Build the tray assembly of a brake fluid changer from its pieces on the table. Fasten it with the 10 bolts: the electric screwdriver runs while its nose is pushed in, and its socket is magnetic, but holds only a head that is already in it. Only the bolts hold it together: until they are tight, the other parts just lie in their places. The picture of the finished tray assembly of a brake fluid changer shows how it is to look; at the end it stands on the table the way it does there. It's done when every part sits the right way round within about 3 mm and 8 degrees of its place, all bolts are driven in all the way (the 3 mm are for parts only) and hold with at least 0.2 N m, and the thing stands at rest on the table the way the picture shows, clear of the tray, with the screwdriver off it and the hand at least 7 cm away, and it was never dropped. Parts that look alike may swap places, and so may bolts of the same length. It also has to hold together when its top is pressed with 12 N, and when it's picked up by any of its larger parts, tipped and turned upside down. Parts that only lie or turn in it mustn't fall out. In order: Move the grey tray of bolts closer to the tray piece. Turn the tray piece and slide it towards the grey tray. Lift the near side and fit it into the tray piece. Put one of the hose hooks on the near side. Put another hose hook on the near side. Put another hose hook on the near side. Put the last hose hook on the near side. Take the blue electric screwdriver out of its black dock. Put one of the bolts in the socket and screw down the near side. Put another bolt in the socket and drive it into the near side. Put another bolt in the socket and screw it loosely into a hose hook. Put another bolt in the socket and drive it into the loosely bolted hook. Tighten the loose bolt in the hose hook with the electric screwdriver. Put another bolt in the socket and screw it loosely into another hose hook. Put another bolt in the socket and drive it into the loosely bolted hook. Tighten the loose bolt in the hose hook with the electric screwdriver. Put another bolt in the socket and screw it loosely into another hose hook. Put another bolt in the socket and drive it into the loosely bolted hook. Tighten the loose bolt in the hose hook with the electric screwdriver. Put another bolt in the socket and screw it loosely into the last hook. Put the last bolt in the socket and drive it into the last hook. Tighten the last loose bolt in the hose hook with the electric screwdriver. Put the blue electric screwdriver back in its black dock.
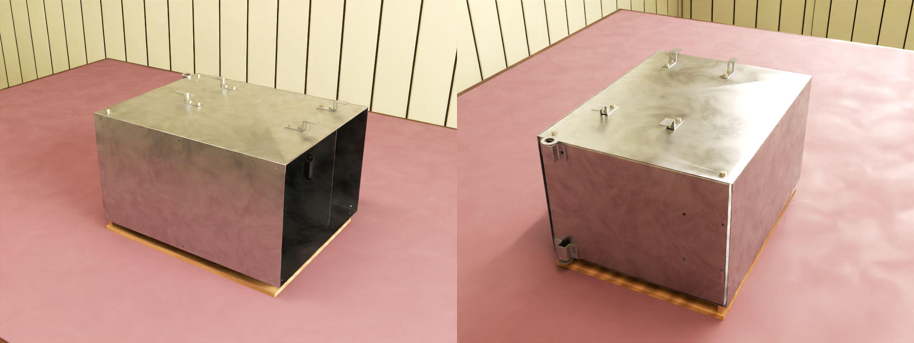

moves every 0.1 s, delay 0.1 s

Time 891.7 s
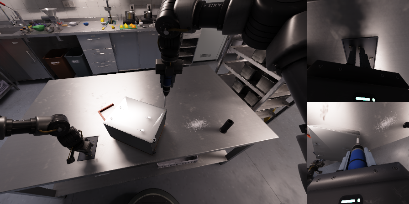C548 R515593362501600500600499501037e561514321 L401685314500600500401500515012e360575291

L500500500500500500494
hold
hold
hold
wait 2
L500500500500500500495
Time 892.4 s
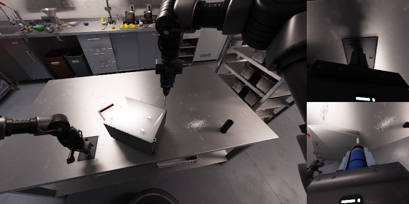C548 R515593362501600500600499501037e561514321 L401685314500600499401500515003e360575291

hold
hold
hold
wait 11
R500498500 L500497500
Re499496498 L501493500
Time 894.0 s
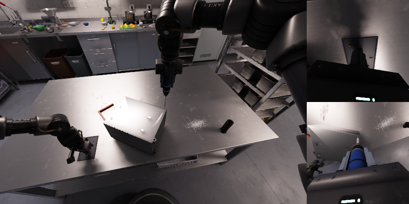C548 R515593362501600500600499501037e561514321 L401685315500600499401500515002e360575291

R500496500 L503484501501503499500
R500495499500500501500e501492496 L505474501501508499500
R500494498500500502500 L507464503502516498500
R500493497500500503500e507491496 L511458504503524497500
R500492497500500503500 L514457506504531496500
